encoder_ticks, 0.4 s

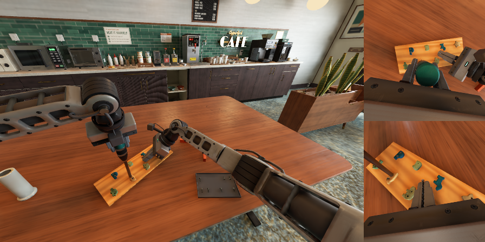R joints 58 6 -53 55 -95 68 -61, 551 69 23, 1 73 -69, 100 0 1, 2. L joints 95 34 -85 108 -106 97 -87, 476 127 169, 37 13 -92, 35 -94 1, 33. Torso joints 312. Base. Head -10 31. Camera 126 -16 449, 85 -15 -51, -18 -98 0
2708,2120,1445,2670,964,2820,1357,2,3127,2433,1079,3276,837,3152,1056,33,312,0,0,2048,1930,2395

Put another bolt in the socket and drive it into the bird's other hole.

2707,2113,1438,2647,957,2820,1349,4,3120,2432,1071,3275,825,3142,1048,23,310,0,0,2048,1930,2395
